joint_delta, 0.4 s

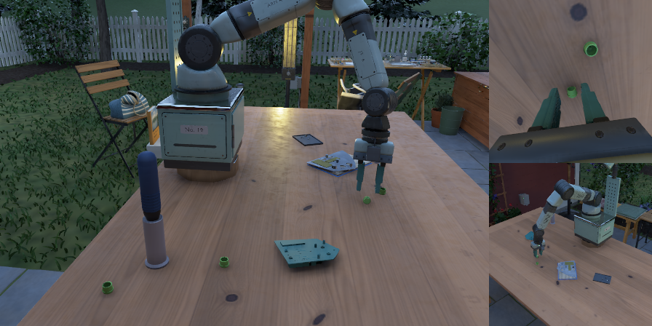R joints -8 60 -23 102 25 24 72, 467 -147 801, -3 -16 -99, 98 -18 -1, 36. Camera 261 -1102 1241, -12 92 -38, 99 13 0

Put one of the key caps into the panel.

R506525508485507490503500
